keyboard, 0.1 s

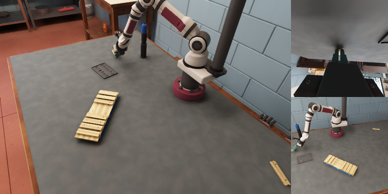R -165 660 1185, -29 71 64, -91 0 -42, 5. Camera 685, 3 66 75, 100 -4 0

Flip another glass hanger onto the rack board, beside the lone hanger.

> a1 r14 s1 k1 e3 j3 x5
